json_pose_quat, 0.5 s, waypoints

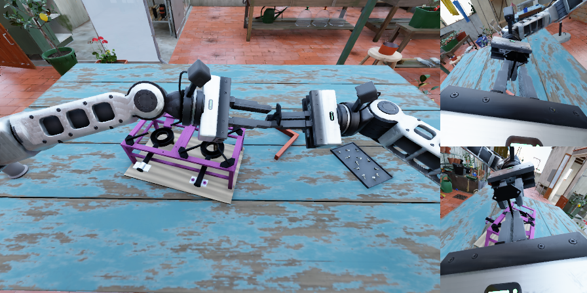R 395 -109 210, 1 100 -4, 86 1 50, 2. L 382 -84 233, 4 -98 -20, -85 7 -52, 20. Base. Head 0 50. Camera 117 0 459, 64 0 -77, 0 -100 0
{"right": {"position": [0.395, -0.109, 0.210], "rotation": [0.341, -0.364, -0.623, -0.602], "gripper": 0.002}, "left": {"position": [0.382, -0.084, 0.233], "rotation": [0.297, 0.390, -0.668, 0.559], "gripper": 0.020}, "base": [0.000, 0.000, 0.000], "head": [-0.001, 0.871]}

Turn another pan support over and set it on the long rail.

{"right": {"gripper": 0.000}, "left": {"position": [0.383, -0.095, 0.231], "rotation": [0.350, 0.348, -0.613, 0.617]}}
